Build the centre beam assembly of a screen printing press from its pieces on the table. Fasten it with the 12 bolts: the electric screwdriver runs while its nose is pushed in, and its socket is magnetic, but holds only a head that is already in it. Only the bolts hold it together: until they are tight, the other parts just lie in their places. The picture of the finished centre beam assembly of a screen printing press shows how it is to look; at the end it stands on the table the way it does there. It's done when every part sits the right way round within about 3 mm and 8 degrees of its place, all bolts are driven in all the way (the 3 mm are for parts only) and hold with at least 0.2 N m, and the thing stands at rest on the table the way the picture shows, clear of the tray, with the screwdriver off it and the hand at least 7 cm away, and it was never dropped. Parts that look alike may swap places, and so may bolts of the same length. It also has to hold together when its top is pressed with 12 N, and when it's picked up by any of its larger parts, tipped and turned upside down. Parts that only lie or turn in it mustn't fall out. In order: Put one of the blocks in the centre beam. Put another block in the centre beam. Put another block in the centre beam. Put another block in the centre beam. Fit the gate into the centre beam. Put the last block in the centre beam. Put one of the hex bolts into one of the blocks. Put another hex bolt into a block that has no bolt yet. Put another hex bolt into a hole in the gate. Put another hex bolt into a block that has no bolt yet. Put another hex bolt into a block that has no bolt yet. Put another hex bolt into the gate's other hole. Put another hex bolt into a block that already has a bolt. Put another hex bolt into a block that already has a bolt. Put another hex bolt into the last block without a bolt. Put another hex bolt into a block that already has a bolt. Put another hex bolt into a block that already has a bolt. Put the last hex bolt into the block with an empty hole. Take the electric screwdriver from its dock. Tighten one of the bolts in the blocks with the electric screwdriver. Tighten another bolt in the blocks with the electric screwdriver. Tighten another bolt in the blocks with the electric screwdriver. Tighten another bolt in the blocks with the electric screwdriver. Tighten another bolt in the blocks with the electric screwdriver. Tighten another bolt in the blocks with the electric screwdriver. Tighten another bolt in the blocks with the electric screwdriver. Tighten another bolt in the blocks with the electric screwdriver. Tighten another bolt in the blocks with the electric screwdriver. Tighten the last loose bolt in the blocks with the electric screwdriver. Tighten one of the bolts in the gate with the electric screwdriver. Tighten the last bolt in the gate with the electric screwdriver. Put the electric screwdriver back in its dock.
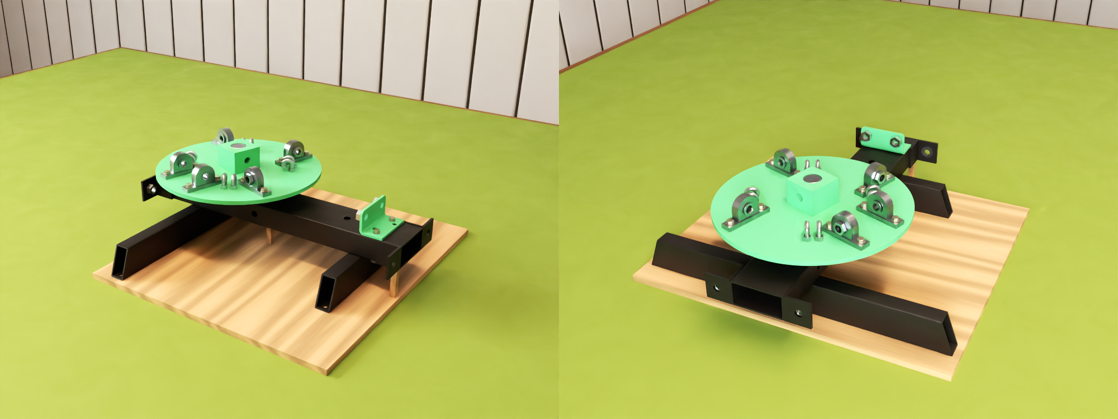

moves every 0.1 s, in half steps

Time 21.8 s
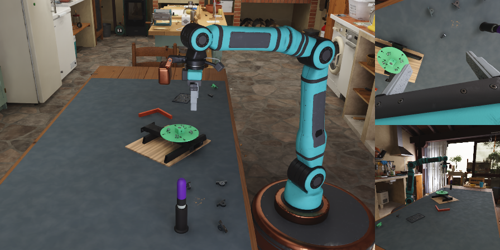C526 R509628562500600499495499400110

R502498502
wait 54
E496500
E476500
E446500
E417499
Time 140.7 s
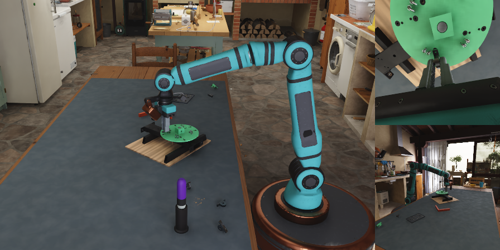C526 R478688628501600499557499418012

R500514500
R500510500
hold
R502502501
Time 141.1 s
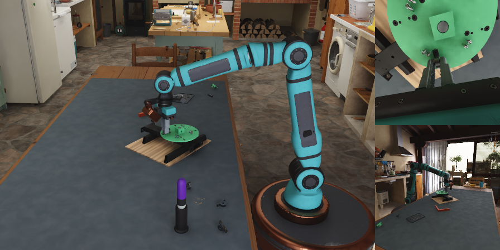C526 R477690628501600500557499418012

R503502499
R503502499
R503502499
hold
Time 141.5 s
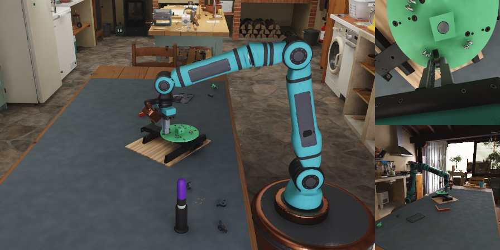C526 R477691628501600500557499418012

hold
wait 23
R501500498498500499514
R501500498498500499506
hold
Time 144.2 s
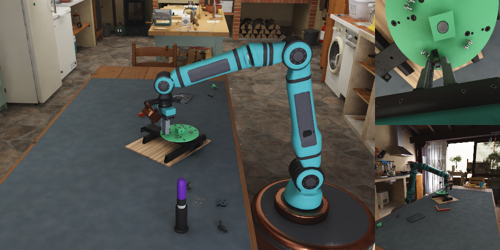C526 R477691628501600499557499418018

hold
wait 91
R502484501
R502466501
R505450493503496499500
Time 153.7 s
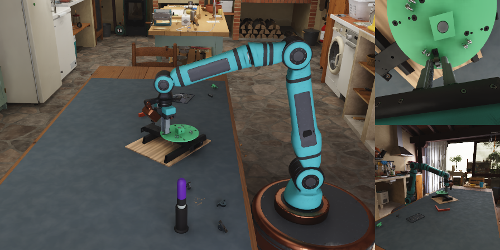C526 R477689628501600499557498418018

R509444480505488496505
R519456455511472488500
R528476424518454481500
R537496400524440476500
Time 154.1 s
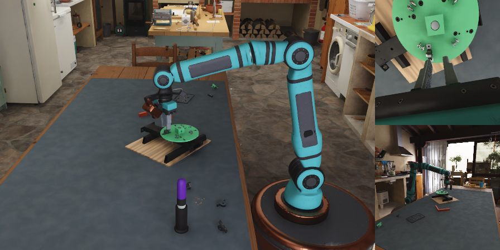C526 R480682622506600505567500426023

R543508386527436476500
R547512383529436478500
R548514382529438482504
R548514382529440486500
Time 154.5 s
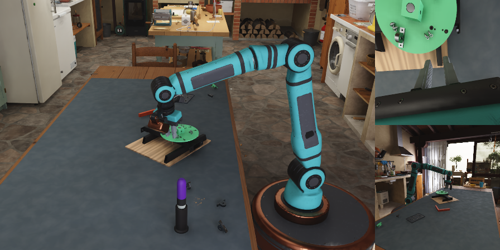C526 R487684603513596525589500454023

R546516384530440489500
R545516384531442492500
R544520386529442493500
R544524386530442495500
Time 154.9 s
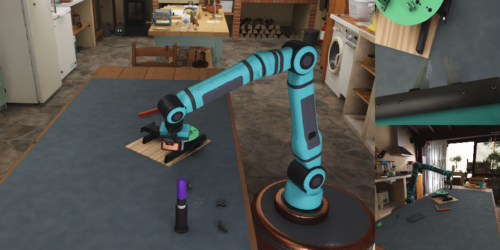C526 R494687584506589545599500487027

R545528385530440498500
R546530383532440502500
R546532385532438505500
R543534394531440508500
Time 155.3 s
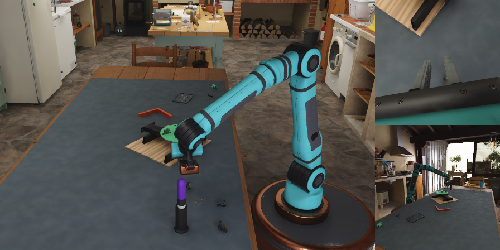C526 R501693565488580559598499521027

R538534406529442510500
R530534430522454509500
R518534453514468508500
R511528477506482505500
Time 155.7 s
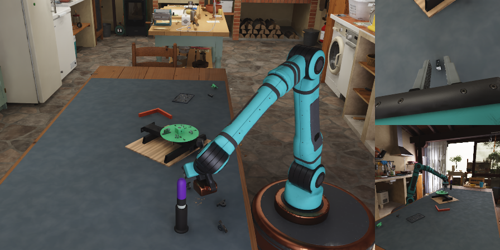C526 R506699552467569564588499547027

hold
R504506497
hold
R502498501500500500500
hold
